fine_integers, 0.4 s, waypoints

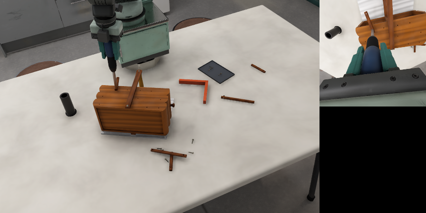R 349 -199 317, -3 -6 -100, 55 83 -7, 34. Camera 1240 -337 920, -67 22 -70, 39 92 -8
34855,-19915,31692,-8981,-29966,1028,3407

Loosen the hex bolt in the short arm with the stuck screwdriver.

34708,-19852,30891,-9025,-30188,1357,44
